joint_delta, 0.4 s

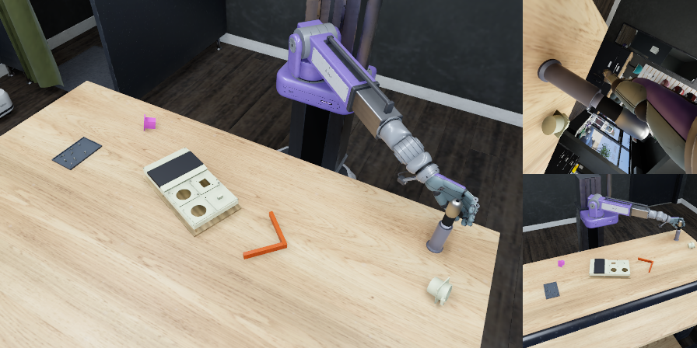R joints -50 87 129 38 -21 -126, 564 638 139, 86 39 -32, -45 88 -14, 0, tips 65 95 80, 23 88 110, 5 92 116, -13 87 111, -33 76 96. Torso joints 530. Base. Camera 1426 509 1021, -62 -33 -71, -48 88 1

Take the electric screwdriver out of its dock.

R503500500504498495500t500500500i500500500m500500500r500500500l500501500
